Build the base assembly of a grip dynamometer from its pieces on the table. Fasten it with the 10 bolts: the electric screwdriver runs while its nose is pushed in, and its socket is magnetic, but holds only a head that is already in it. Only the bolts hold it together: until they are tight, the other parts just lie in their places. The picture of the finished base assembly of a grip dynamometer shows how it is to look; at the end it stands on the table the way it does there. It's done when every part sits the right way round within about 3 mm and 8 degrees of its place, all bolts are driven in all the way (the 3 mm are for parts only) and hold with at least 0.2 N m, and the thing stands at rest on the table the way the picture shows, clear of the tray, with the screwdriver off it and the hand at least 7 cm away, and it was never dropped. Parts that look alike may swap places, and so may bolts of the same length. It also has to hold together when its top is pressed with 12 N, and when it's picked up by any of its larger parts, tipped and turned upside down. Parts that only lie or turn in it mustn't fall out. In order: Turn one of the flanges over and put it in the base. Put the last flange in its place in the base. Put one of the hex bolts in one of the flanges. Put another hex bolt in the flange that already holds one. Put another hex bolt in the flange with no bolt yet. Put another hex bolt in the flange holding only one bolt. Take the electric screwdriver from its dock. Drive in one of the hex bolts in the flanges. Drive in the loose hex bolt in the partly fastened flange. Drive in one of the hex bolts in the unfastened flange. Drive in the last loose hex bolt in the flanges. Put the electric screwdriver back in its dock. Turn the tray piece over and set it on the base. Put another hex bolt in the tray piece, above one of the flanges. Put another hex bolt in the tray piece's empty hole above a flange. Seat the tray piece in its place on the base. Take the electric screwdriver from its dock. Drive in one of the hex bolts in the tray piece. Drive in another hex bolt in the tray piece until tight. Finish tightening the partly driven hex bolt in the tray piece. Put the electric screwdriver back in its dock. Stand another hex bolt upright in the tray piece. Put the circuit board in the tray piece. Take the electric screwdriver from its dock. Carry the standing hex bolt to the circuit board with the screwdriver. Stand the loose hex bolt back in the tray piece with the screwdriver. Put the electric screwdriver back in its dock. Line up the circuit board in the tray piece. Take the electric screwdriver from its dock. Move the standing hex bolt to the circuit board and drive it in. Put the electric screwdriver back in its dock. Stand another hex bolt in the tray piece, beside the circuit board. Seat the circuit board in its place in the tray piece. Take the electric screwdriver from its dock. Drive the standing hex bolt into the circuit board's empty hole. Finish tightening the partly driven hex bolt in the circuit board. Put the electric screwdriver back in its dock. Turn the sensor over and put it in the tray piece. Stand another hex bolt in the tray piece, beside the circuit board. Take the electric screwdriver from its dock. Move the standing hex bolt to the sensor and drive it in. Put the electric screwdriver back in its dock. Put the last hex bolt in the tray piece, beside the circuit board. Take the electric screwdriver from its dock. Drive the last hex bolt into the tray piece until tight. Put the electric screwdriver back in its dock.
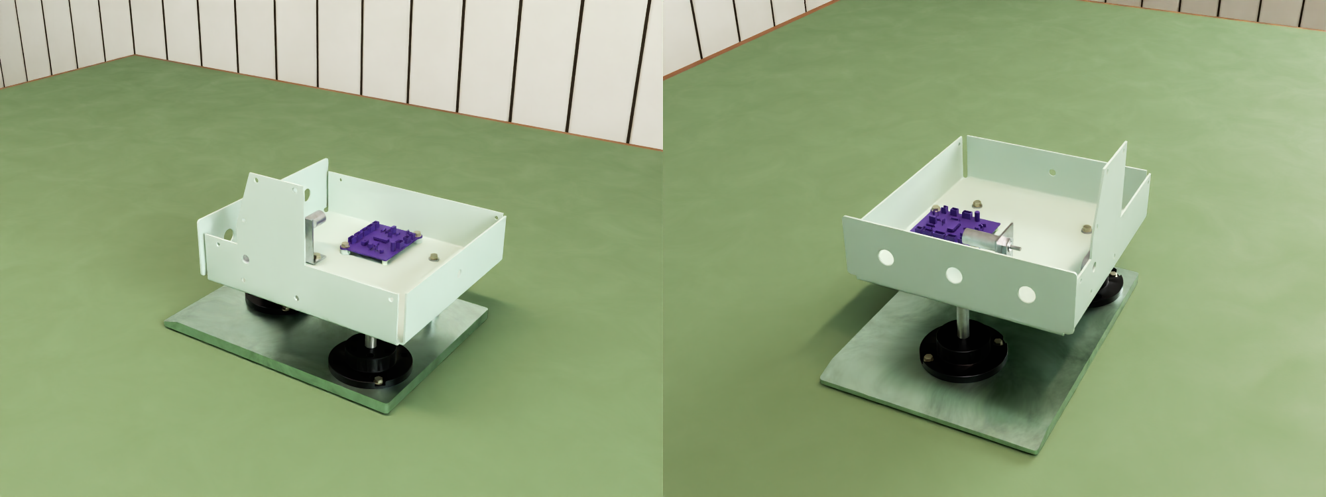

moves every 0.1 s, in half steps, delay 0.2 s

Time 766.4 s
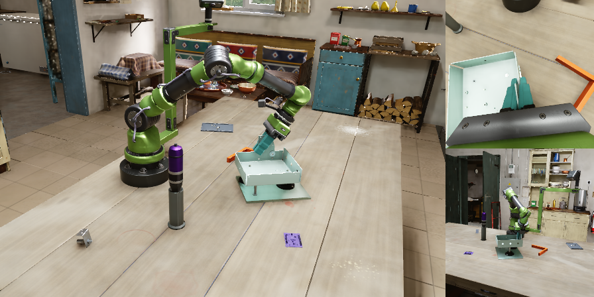C524 R534629525445583490483500599006e499551503

R500498500
hold
hold
hold
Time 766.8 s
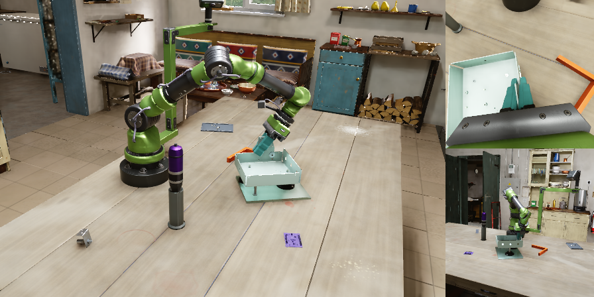C524 R534629525445583490483501599006e499551503

hold
hold
hold
hold
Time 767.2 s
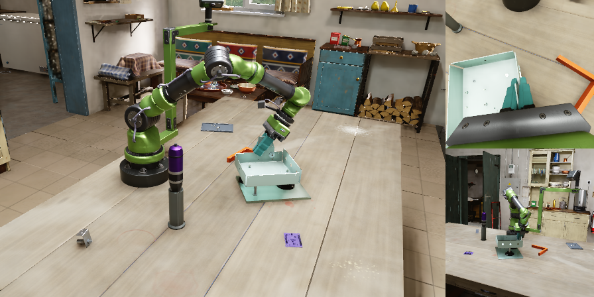C524 R534629525445583490483501599006e499551503

hold
hold
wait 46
R499500498500500500515
R499500498500500500511
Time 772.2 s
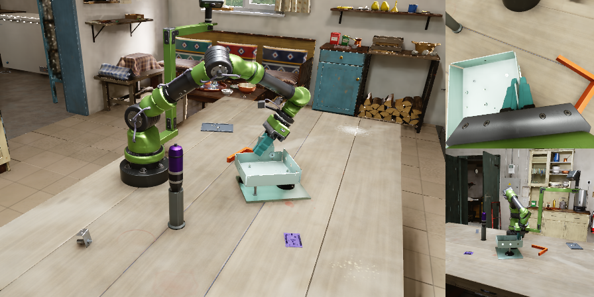C524 R534629525445583490483501599006e499551503

hold
hold
hold
R508490503
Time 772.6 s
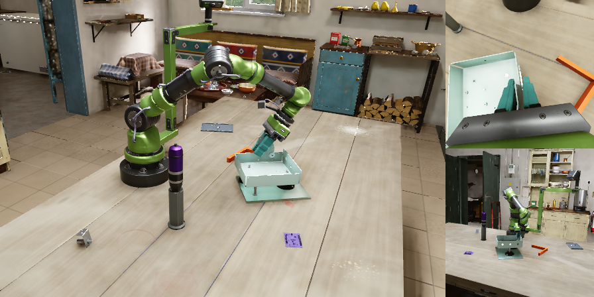C524 R534629525445583490483501599017e499551503

R519472505
R528460503
R532454504
R534452503
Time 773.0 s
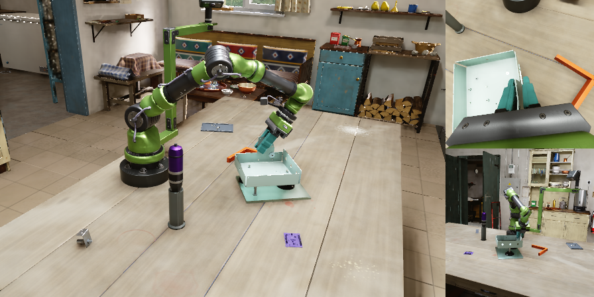C524 R537624525445583490483501599017e500551506

R533452505
R528458505
R524466505
R516480502
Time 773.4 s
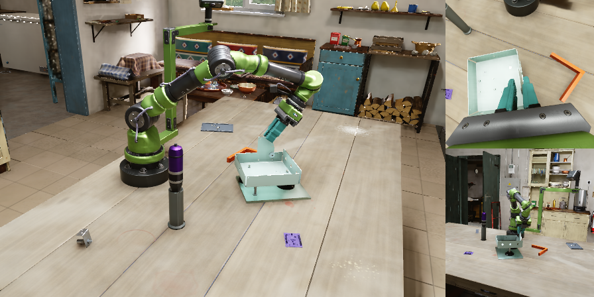C524 R544614526445583490483501599017e502552512

hold
hold
hold
hold
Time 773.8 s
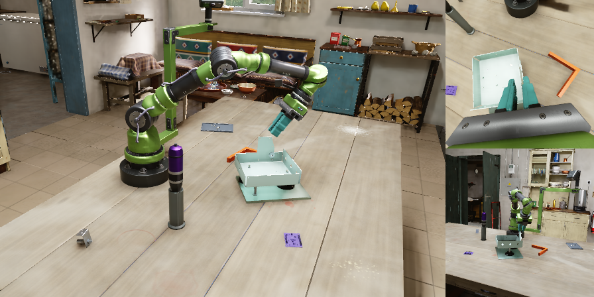C524 R546611526445583489483501599017e503553514

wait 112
R500498500500500500505
R505486496500498500500
R509472485497496499507
R499466457495492498500
R482466429494488496505e468464472
